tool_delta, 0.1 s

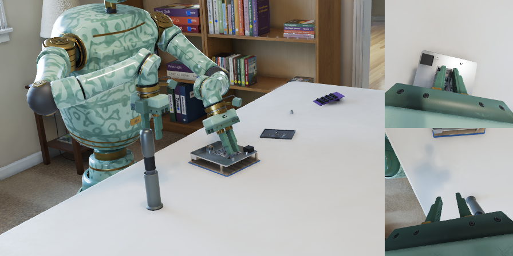R -160 553 1513, 0 100 1, 79 1 -61, 33. L 75 662 1613, 31 89 -34, -73 0 -68, 17. Base. Camera 1476, -3 34 94, 100 8 0

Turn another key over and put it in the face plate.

L498500504500500500496 B500500500
